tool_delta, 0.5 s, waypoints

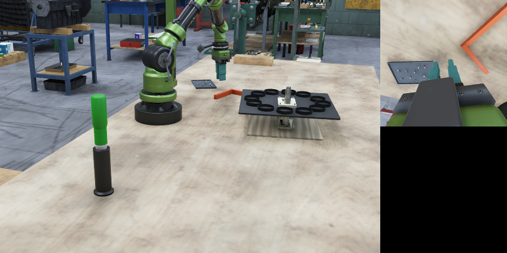R 142 443 1925, 6 100 1, 30 0 -95, 24. Camera 504, 0 33 94, 100 -1 0

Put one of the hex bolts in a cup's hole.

R467438530501501490500
